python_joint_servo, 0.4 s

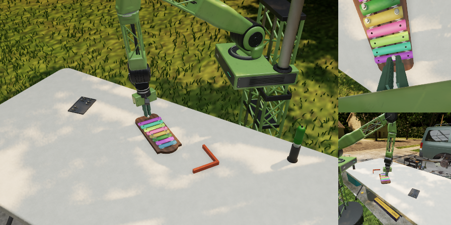R joints -13 55 133 -68 -7 -29, 592 154 66, -11 9 -99, 94 34 -8, 8. Torso joints 791. Base. Camera 732 1566 1123, -14 -80 -59, -99 17 1
arm.servo_j([-0.232, 0.963, 2.319, -1.181, -0.122, -0.506])
arm.gripper.move(0.008)
torso.move(0.791)
base.move(0.000, 0.000, 0.000)

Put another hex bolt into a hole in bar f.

arm.servo_j([-0.205, 0.997, 2.367, -1.373, -0.329, -0.557])
arm.gripper.move(0.000)
